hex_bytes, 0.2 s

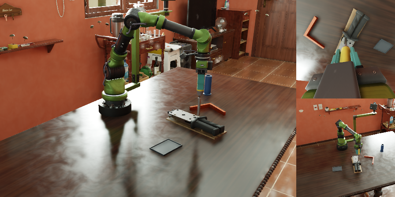R 243 465 1377, 1 100 -1, -18 -1 -98, 31. Camera 658, 0 36 93, 100 -1 0

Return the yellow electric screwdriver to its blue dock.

8088007B7800800800C80
